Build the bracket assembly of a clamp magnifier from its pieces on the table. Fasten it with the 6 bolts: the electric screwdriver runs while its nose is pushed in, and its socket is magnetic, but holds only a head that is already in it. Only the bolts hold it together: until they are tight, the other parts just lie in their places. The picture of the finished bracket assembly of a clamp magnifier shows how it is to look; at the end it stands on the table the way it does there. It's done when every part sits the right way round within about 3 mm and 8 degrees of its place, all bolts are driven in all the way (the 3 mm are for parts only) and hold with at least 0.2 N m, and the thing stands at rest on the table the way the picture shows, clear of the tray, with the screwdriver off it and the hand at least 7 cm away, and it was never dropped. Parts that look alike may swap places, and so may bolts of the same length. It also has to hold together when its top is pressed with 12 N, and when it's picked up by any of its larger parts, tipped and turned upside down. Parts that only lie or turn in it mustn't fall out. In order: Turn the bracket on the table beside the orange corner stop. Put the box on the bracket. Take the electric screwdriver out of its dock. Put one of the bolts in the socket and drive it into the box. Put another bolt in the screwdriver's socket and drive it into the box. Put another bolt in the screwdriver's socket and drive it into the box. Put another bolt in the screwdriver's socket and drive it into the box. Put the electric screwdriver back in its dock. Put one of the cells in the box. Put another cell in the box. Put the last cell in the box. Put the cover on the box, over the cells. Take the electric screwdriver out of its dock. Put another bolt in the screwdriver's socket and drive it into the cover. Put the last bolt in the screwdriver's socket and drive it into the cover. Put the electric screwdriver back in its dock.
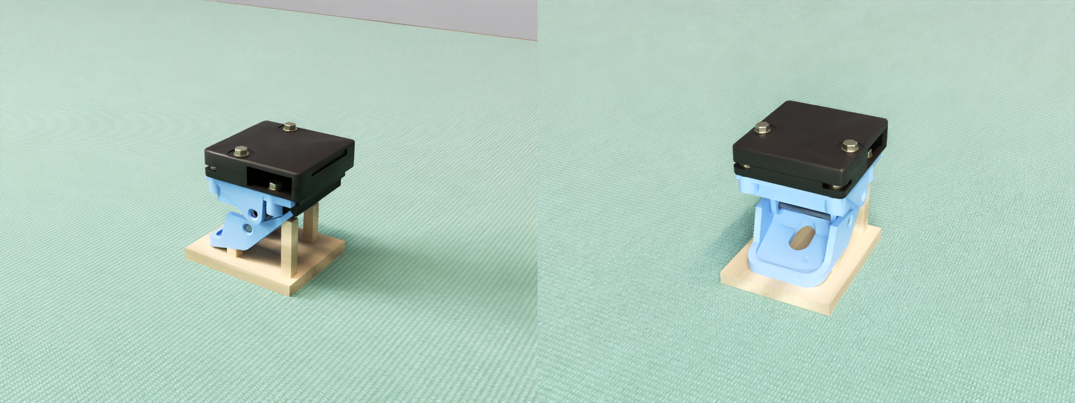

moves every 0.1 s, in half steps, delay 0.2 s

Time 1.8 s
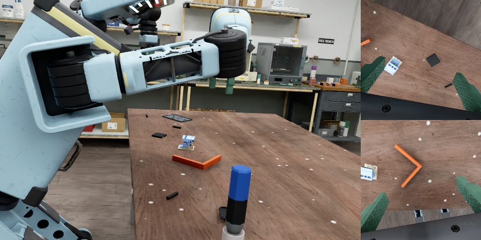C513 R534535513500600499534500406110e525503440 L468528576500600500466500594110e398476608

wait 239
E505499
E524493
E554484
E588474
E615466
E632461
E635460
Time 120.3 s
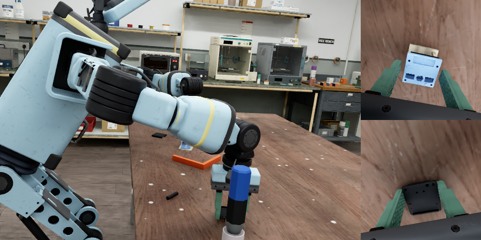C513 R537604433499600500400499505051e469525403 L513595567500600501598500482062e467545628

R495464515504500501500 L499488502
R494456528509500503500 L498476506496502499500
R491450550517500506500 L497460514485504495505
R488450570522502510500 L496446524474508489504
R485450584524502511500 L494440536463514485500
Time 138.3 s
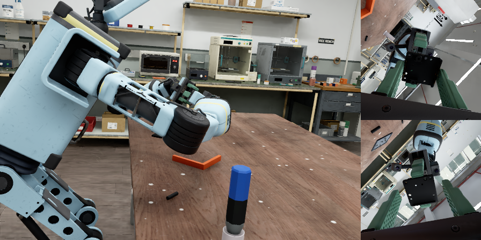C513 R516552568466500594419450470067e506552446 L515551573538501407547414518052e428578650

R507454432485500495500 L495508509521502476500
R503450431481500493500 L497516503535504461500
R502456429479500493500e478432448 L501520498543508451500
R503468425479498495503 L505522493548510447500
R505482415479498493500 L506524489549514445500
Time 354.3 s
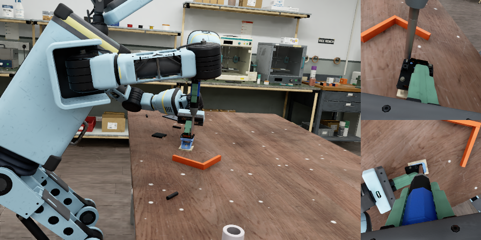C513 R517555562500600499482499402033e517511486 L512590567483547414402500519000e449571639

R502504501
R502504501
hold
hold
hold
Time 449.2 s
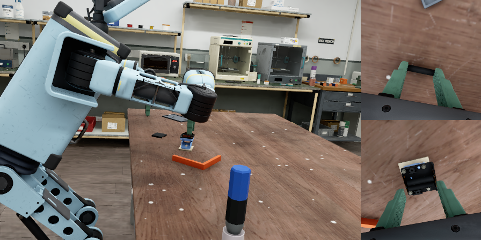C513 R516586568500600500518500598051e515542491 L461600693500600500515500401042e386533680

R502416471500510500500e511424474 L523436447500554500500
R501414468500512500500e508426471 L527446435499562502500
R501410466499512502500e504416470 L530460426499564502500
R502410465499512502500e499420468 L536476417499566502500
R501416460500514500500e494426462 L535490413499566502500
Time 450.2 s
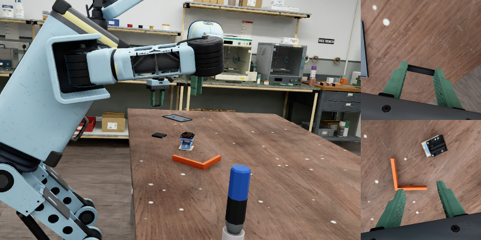C513 R518544548500600501539499592051e516507473 L476580657500600500420500439042e403533679

R504504404499512502500 L535500406499566502500
R506498405500512500500 L538496405498568499500e576502470
R505502402500514500500 L537500401500570500500
R505500402500514500500 L538498405500568500500
R503500401497512501503 L536500409500566500500
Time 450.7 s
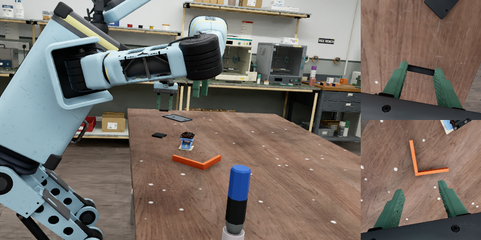C513 R520543522500600500550500587055e511507448 L487580631499600500400499500042e424538673

R504498404497512501500 L536500409498566499500
R506500406500514500496 L535500408498566499500
R507502409500512500500e445510434 L536500409500564500500
R505502408498512499500 L538500410500564500500
R506500405500512500500 L538500410498566499500
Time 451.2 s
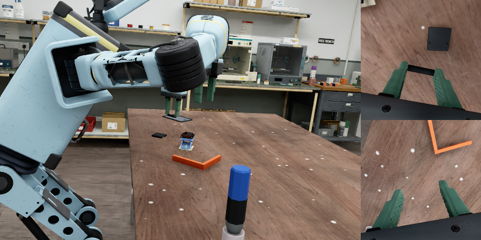C513 R521543495500600501561499579054e498512425 L497580605499600500421499561042e446539660

R509500403499512502500 L538496410499566497500
R508500401497514501500 L535496413501566498500
R508502401498514499505 L531500420500564500500
R507502403500514500500 L525506437500560500500
R507502403500514500500 L520514454498554499500
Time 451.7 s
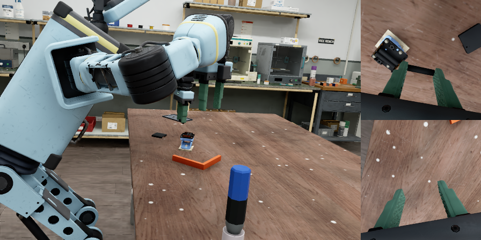C513 R523543469500600500570500572054e482516410 L508579580499600501472499596042e463537641

R507498403498512499500 L513518475498542499500
R508496401498512499500 L506518489500528500500
R507498403500514500500 L501512496500516500500
R507498403500514500500
R507498403498512499500
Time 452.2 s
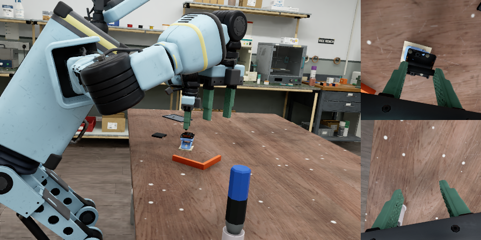C513 R525543441500600500578500562059e467520402 L512583569499600501517499599042e468537631

R506498405498514499500e472494490
R506496405498514499500 L499500502500500500500
R507498407498512499500
R506500411500512500500 L500504500
R506500417500514500500
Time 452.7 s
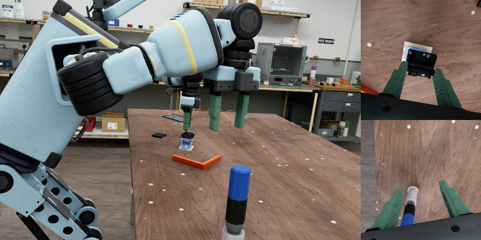C513 R527542415500600500586500551059e458520399 L512583569499600501520500598042e468536631

R505504425498514499500
R507506432498512499500
R507506437498512499500
R506508441498512499500
R503506455498508499500
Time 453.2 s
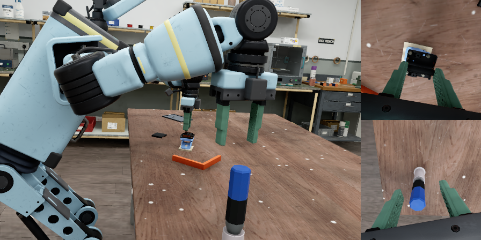C513 R528543392500600501591500541059e458520398 L512584569499600501520500598042e468537631

R502504471498504499500
R501502485
R502500494500502500500
hold
hold
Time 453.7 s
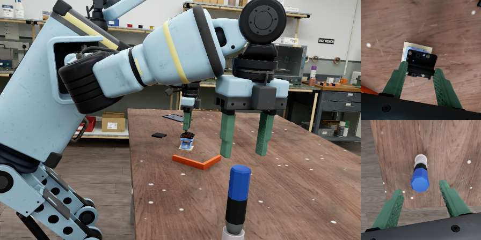C513 R529544382500600500594500535059e460519399 L512584569499600501520500598042e468537631

hold
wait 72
L497502501
L496508501
L494516500
L494518498501500498500
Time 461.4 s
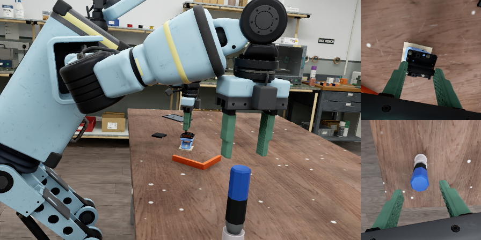C513 R529544381500600500594500534059e460519399 L512584569499600501520500598042e467537631

L496514499
L500508500
hold
hold
hold
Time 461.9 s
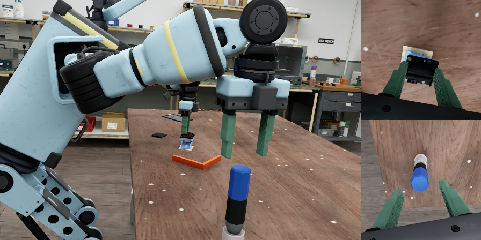C513 R529544381500600500594500534059e460519399 L511588569500600501520499598042e467539631

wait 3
L500502500
L497506501
L497510501
L499510502
L502506501
L500500500
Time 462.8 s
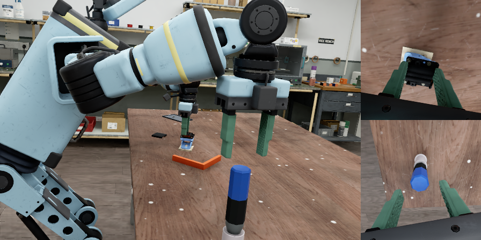C513 R529544381500600500594500534059e460519399 L511589569500600501520499598042e467539631

hold
hold
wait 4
L500500500500500500514
L502500501500500500504
hold
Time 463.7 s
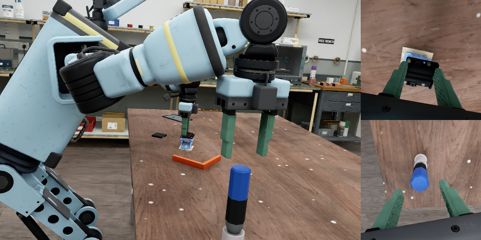C513 R529544381500600500594500534059e460519399 L511589569500600501520499598042e467539631

hold
L500500500500500500493
hold
hold
hold
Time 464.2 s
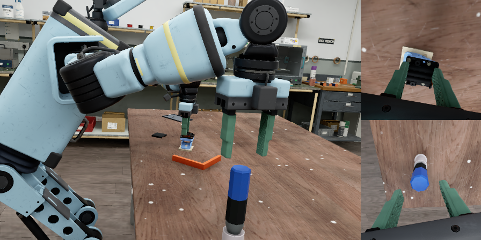C513 R529544381500600500594500534059e460519399 L511589569500600501520499598039e467539631

L500500500500500500507
hold
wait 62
L500498500500500500505
L499490502
L497480503
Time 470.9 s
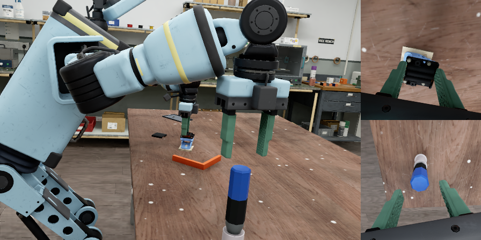C513 R529544381500600500594500534059e460519399 L511589569500600501520499598046e467539631

L490474509
L483472517500502500500
L471476534500506500500
L458482553499508502513
L451488566499508502500
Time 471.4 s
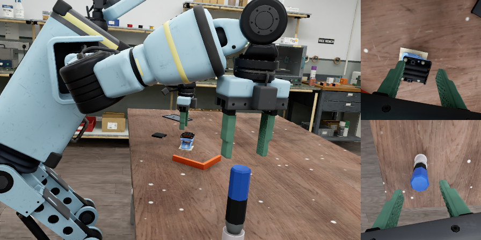C513 R529544381500600500594500534059e460519399 L508583572500600501521499598051e466537634

L449494573500510500520
L446504574499510502500
L446514574499510502500
L448526569499510502503
L451534559499510502500
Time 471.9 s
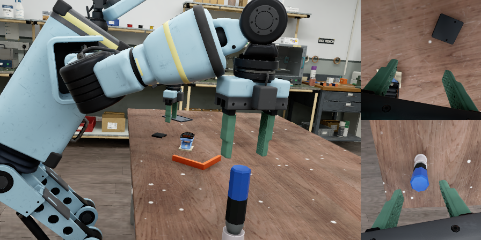C513 R529544381500600500594500534059e460519399 L494582591500600500530500596073e453536653

L461540544500510500500
L473542529500508500500
L486538516502506501500
L495530509502504501500
L499520504
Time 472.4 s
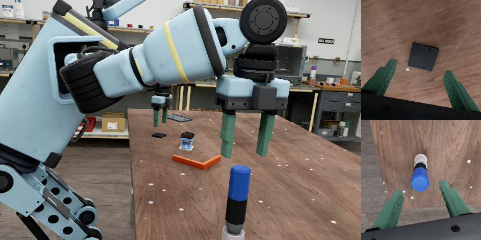C513 R529544381500600500594500534059e460519399 L484592604500600500538500593076e438540665

L500508500500502500500
L501502498
hold
hold
hold
hold
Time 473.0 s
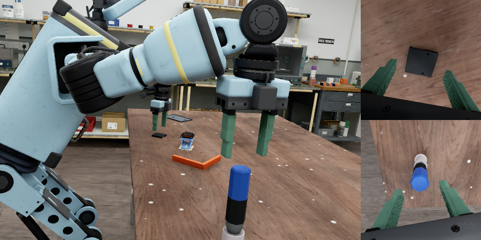C513 R529544381500600500594500534059e460519399 L483595604499600500540500592076e436542665

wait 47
L500502500
L499506502500500500503
L501514503
L501520503500500500487
L500526500
L500528500500500500483
L502522501
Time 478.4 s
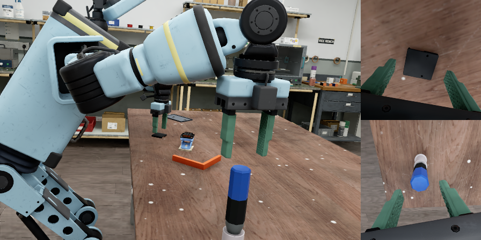C513 R529544381500600500594500534059e460519399 L484598604499600500540500592079e436543665

L502514501
L501506498
L501502498
L500502500
L500502500500500500478
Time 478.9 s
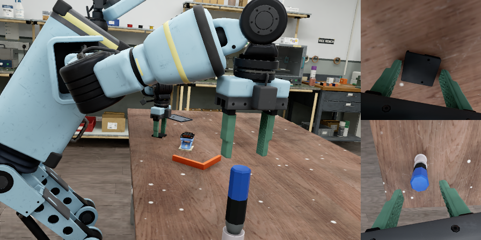C513 R529544381500600500594500534059e460519399 L484603604499600500540500592062e436546665

hold
hold
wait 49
L500498500
L498492499500498500500
L498484499500496500500
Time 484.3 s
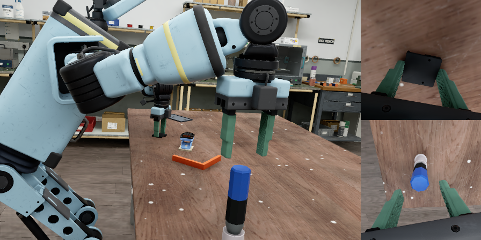C513 R529544381500600500594500534059e460519399 L484603604499600500540500592053e436546664

L501476498500490500500
L505468493500482500500
L508462488500468500500
L514460486499450502500
L517460481500434500500
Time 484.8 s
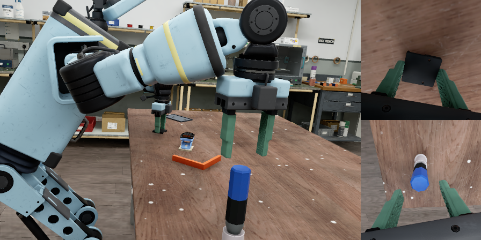C513 R529544381500600500594500534059e460519399 L484597603499600500529500596053e437544664

L517460476500426500500
L518462474500426500500
L520462473500424500500
L520466473500424500500e531488477
L521474471500424500500e531480479
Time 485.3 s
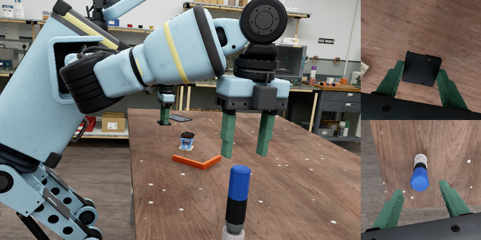C513 R529544381500600500594500534059e460519399 L489586597499600500465500594053e444542660

L523482470500424500500e531472479
L524490468500428500500
L525494466498430499500
L528498463499426497500
L530500462501424498500
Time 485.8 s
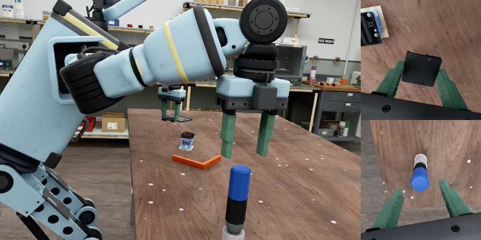C513 R529544381500600500594500534059e460519399 L495580589499600500412499548053e452537653

L531500460500424500500e532482465
L529496461500424500500e529472466
L528492463500424500500
L527490465500424500500
L527490465500424500500
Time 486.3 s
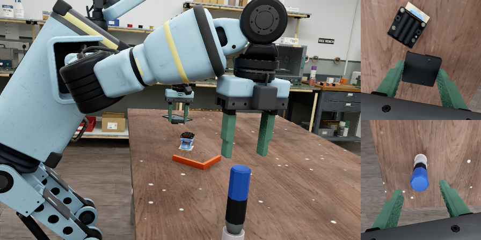C513 R529544381500600500594500534059e460519399 L503579578500600500403500477053e461535643

L525492466501426498500
L520498473501426498500
L515506482499428497500
L508514490498434499500
L504516495500444500500
